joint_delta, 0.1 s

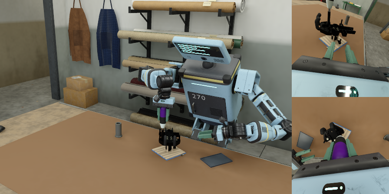R joints 131 13 -90 70 -82 95 -138, 594 -57 223, 2 1 -100, 26 -97 0, 34. L joints 52 52 -34 118 107 -40 128, 466 119 121, 25 -93 -27, -97 -26 0, 33. Torso joints 363. Base. Camera 1863 639 822, -80 -51 -31, -54 84 2

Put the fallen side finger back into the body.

R507499505498505507501466 L551493389540267579726484 B500500500
